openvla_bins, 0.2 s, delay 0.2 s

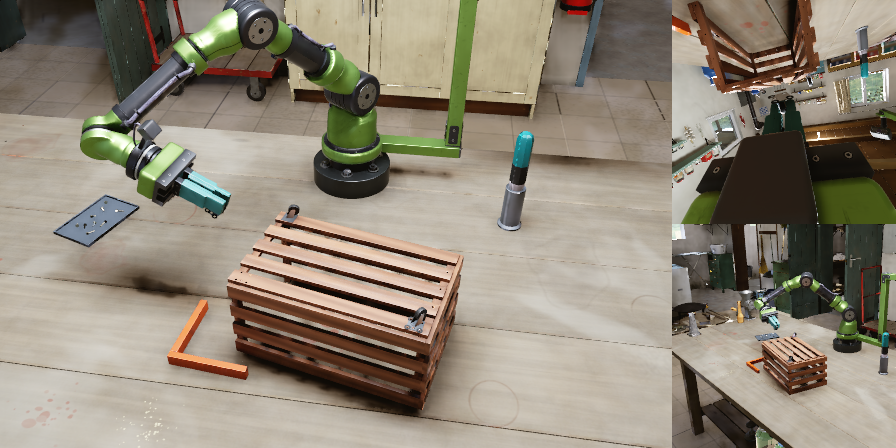R -189 -37 1044, 88 47 -2, 34 -61 71, 9. Camera 805, -1 -79 -61

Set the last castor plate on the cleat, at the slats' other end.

147 142 109 118 140 111 16
